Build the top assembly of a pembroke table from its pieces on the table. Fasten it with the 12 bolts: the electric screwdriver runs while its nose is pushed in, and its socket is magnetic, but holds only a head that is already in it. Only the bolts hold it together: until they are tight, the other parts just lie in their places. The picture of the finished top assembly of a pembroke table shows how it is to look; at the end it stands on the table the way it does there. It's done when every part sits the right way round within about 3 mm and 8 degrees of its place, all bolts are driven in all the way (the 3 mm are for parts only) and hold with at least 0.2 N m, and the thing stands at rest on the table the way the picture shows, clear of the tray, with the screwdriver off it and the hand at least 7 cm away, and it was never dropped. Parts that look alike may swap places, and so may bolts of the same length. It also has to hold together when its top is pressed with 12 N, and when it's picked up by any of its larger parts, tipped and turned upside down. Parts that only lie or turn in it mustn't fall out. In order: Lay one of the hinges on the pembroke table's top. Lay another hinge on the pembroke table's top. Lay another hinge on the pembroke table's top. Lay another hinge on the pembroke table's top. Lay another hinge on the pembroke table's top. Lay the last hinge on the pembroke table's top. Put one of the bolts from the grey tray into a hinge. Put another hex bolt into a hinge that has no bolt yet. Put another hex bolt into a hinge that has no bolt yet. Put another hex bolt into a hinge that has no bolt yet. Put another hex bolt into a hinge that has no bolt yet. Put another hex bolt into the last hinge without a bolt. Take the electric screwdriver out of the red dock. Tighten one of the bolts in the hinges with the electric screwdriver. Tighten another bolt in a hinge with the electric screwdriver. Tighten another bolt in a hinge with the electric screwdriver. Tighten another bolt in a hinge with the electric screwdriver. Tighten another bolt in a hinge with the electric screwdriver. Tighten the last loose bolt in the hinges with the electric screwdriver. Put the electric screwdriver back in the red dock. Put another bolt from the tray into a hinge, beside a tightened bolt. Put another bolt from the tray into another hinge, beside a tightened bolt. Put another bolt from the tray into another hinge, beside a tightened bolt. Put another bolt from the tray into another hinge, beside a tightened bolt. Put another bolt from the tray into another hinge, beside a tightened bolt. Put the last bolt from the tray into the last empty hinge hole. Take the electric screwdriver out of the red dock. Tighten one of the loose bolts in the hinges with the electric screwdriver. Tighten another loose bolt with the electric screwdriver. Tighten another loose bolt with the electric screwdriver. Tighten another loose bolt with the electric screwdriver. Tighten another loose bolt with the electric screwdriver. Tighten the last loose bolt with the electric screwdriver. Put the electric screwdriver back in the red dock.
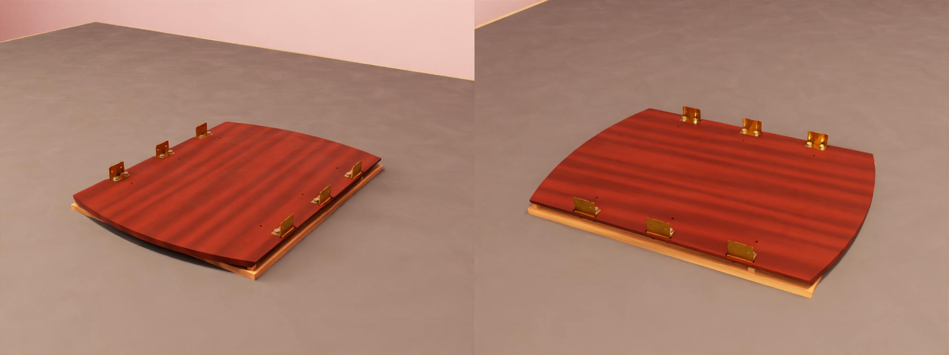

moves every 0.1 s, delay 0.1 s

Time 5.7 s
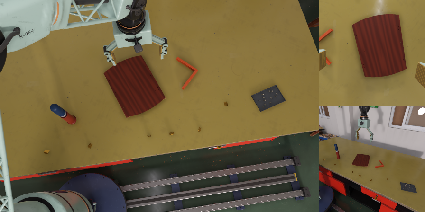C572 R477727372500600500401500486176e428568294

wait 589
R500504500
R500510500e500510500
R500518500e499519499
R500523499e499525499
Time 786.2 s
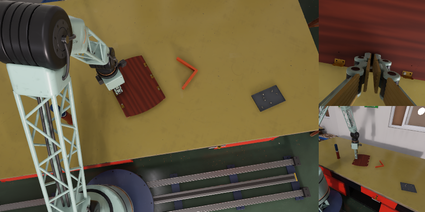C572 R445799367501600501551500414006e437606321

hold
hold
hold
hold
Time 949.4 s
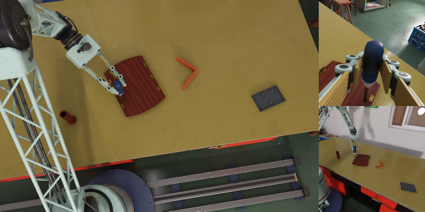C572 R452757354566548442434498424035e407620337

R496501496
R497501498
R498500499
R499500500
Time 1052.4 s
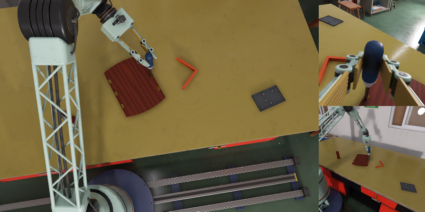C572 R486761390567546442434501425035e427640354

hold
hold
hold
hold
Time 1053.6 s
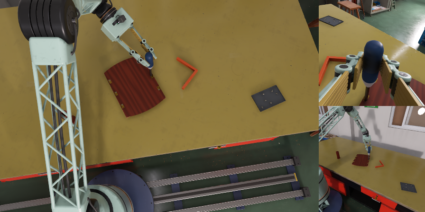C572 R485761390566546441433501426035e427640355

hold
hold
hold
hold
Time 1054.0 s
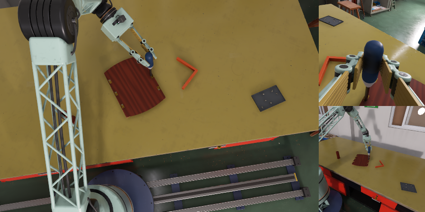C572 R485761390566546441433501426035e427640355

hold
hold
hold
hold
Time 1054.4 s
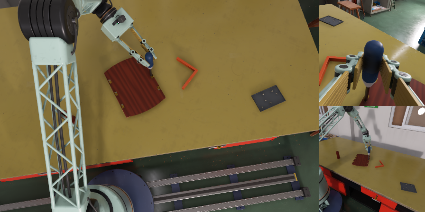C572 R485761390566546441433501426035e427640355

hold
hold
hold
hold
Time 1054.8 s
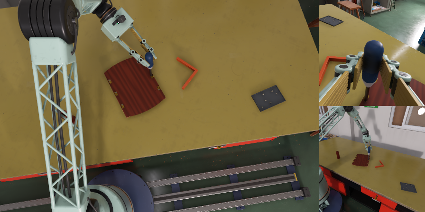C572 R485761390566546441433501426035e427640355

hold
hold
hold
hold
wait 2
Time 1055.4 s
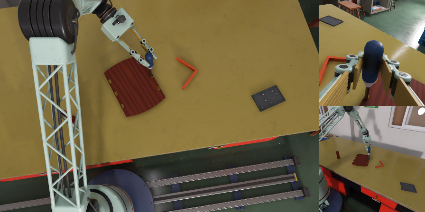C572 R485761390566546441433501426035e427640355

hold
hold
hold
hold
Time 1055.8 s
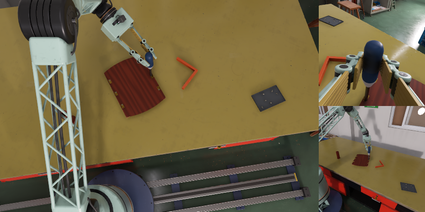C572 R485761390566546441433501426035e427640355

hold
hold
hold
hold
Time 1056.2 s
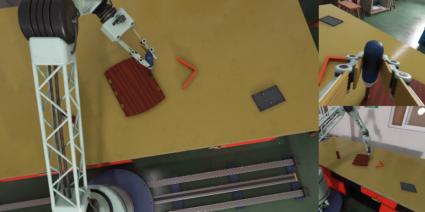C572 R485761390566546441433501426035e427640355

hold
hold
hold
hold
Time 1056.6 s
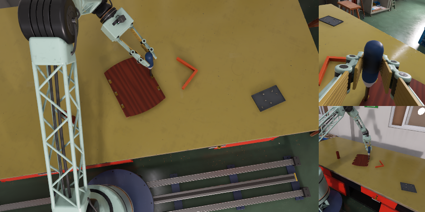C572 R485761390566546441433501426035e427640355

hold
hold
hold
hold
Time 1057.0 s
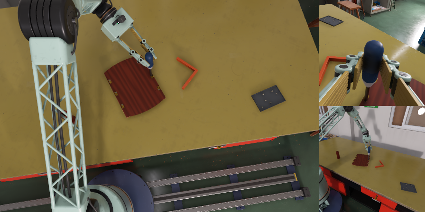C572 R485761390566546441433501426035e427640355

hold
hold
hold
hold
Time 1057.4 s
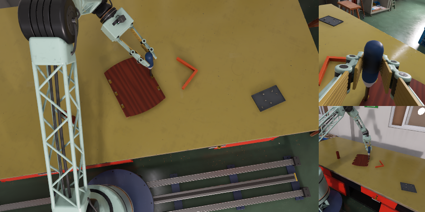C572 R485761390566546441433501426035e427640355

hold
R499502499
R497499498
R493498496500500499500
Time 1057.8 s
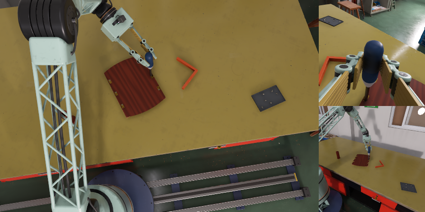C572 R485760390567546441433502426035e427640354

R489500493502500497500
R484502491503501495500
R481503489504501493500
R480505490504501491500
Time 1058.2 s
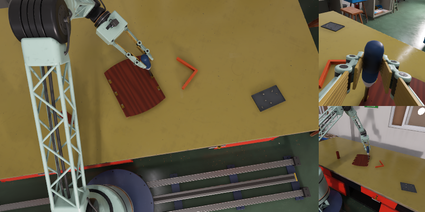C572 R481760387571543444434512425035e423638353

R479505490505501490500
R481506491505502491500
R484506491505502492500
R488505493504502493500
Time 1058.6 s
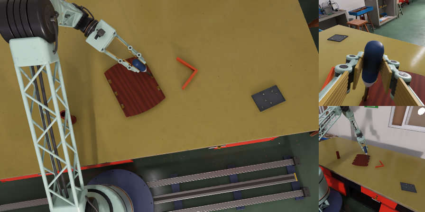C572 R473762383579534449439530427035e413640354

R493503496503502496500
R497501498502503498500
R499500499501502499500
R499499500
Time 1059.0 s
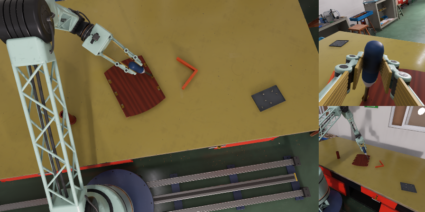C572 R470763382580531448440538429035e410642355

R500497499
R500496499
R499495499
R498495501
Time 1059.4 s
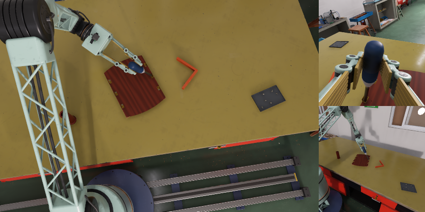C572 R470762381580530449440538429035e410642355

R499494503499500502500
R502493507498500504500
R506492513496500508500
R509493520494500511500
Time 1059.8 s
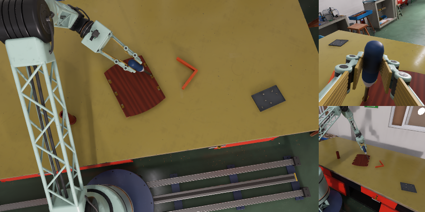C572 R470760384578533447438531428035e411640354

R512493525493500513500
R513494528493500514500
R513495527493499514500
R512497524495498512500
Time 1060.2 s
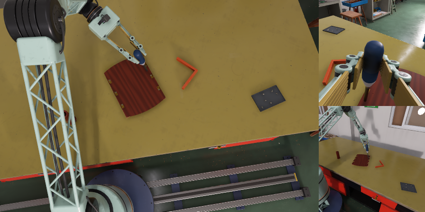C572 R475757394570543442433512427035e418641355

R509498518496498508500
R506500512497498505500
R504501507
R504501503
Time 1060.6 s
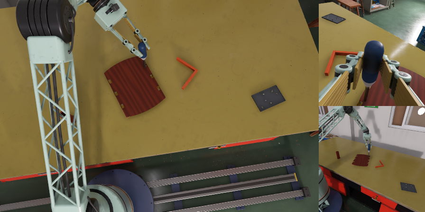C572 R478757401565547441433500426035e423644357

R503501501
hold
hold
R500499501
hold
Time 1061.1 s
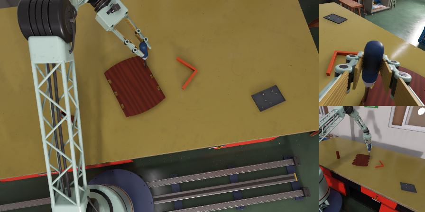C572 R479757401566547441433500425035e424645358

hold
hold
hold
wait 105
R499500502
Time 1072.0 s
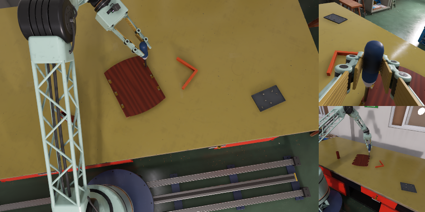C572 R479757401566547441433500425035e424645358

R499500504
R498500505
R499500505
R499501504
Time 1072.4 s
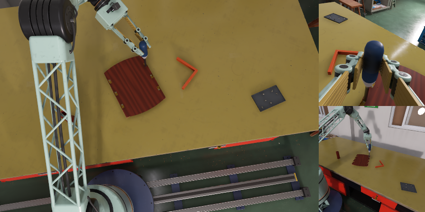C572 R479758403566547441433500426035e424646359

R500502501
R499501499
hold
R498499499
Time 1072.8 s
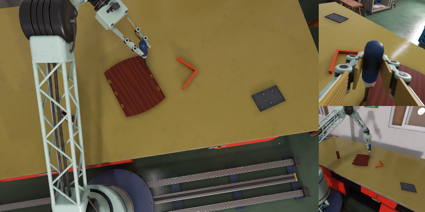C572 R478758403566547441433500425035e424647359

R498500499
hold
R499499499
R499499499
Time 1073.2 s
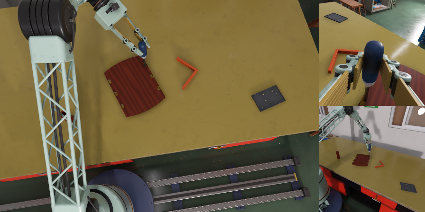C572 R478758403566547441433500425035e423646359

R499499499
hold
R499498500
R500498500
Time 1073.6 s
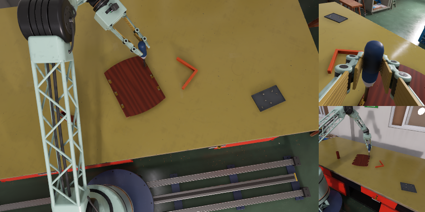C572 R477758403566547441433500425035e423646359

R501498500
R503498499
R504498498
R503498497
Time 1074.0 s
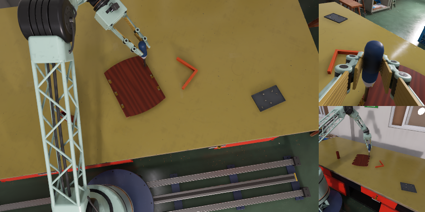C572 R478758402566547441433500425035e423646359

R502499496
hold
R500499499
hold
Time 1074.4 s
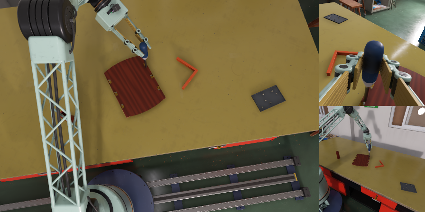C572 R479758401566547441433500425035e424645358

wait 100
R499499500
R497499500
R494500501
R492502501
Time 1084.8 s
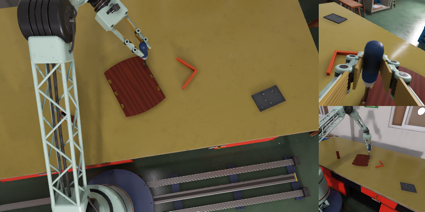C572 R479758401566547441433500426035e424645358

R493503501
R496503501
R499503501
hold
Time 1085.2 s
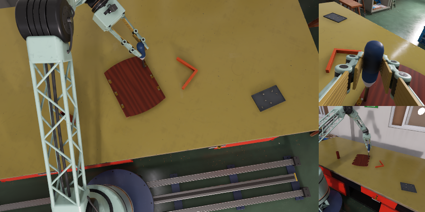C572 R476759402566547441433500425035e422646359

hold
R501499500
R501499501
R501499501
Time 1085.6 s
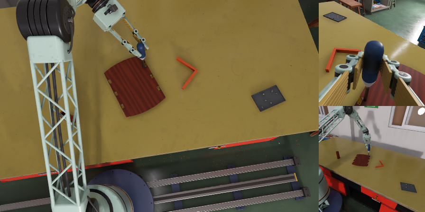C572 R476759402566547441433500425035e422646359

R501498501
R502498501
hold
R501499501
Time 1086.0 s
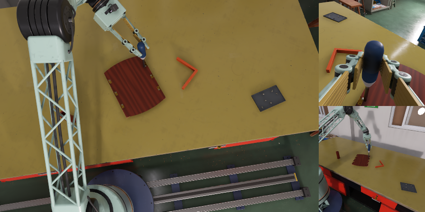C572 R477759402566547441433500426035e423646359

hold
R500498500
R500497500
R501497501
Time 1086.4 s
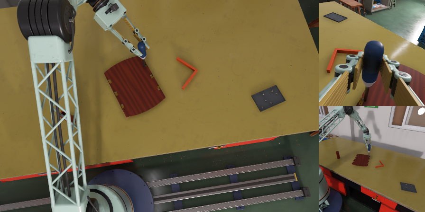C572 R477759402566547441433500426035e423646359

R502497501
R504497500
R505498499
R504499497
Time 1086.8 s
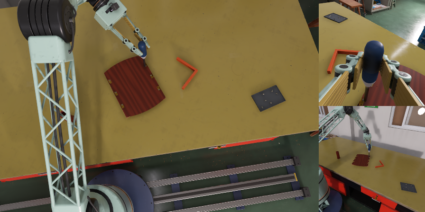C572 R478758403566547441433500426035e423646359

R501499496
R500498497
hold
hold
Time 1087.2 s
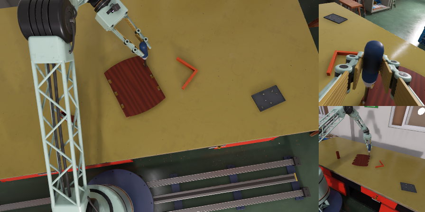C572 R479757401566547441434500425035e424645358

hold
hold
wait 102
R499500501
R499500504
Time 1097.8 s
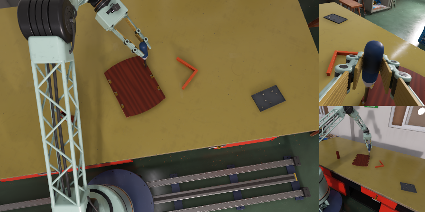C572 R479757401566547441433500425035e424645358

R499500506
R500501505
hold
R500501501
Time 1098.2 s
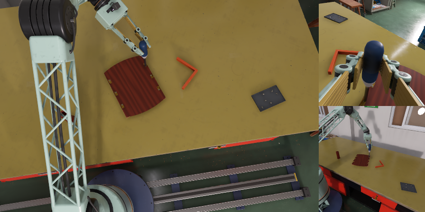C572 R479758403566547441433500426035e424646359

hold
R499501500
hold
hold
